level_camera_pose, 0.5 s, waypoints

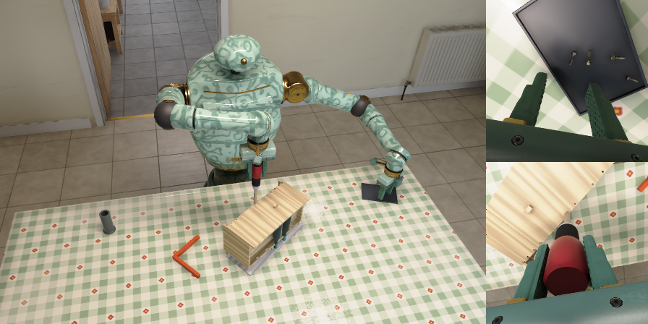R 57 985 1039, 0 100 -1, -98 0 -19, 36. L 610 1279 1234, -1 100 1, 79 0 62, 44. Base. Camera 1318, 1 67 74, 100 -1 0
R514746510500600499402500481036 L653820558499600501579500562044 B500500500

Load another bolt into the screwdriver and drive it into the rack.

R514747510500600499402500481000
